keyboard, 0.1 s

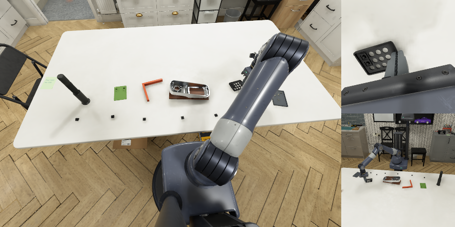R 463 661 567, -5 100 -2, 94 5 34, 3. Base. Camera 676, 0 88 47, 100 0 0

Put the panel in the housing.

> a1 r2
